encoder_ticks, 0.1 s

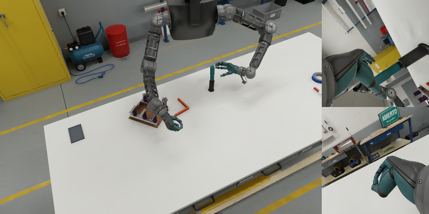R joints 33 21 -18 60 78 -44 11, 705 -186 166, 9 85 -52, 99 -14 -5, 0, tips 18 39 106, 19 50 107, 7 44 70, -10 40 62. L joints 16 68 -60 106 -36 83 -31, 238 167 185, 5 -100 -3, 100 5 4, 96, tips 15 12 123, 21 -105 124, 4 -106 125, -13 -107 122. Torso joints 425. Base. Camera 1664 -324 1340, -70 1 -71, 10 99 -8
2422,2284,1847,2731,2940,1546,2169,0,18,39,106,19,50,107,7,44,70,-10,40,62,2233,2826,1366,3257,1642,2988,1691,96,15,12,123,21,-105,124,4,-106,125,-13,-107,122,425,0,0,2048

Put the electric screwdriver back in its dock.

2423,2301,1842,2776,2918,1533,2223,0,17,40,106,19,49,107,7,44,70,-10,40,63,2234,2826,1366,3257,1641,2988,1691,96,15,12,123,21,-106,124,4,-106,125,-13,-107,122,425,0,0,2048
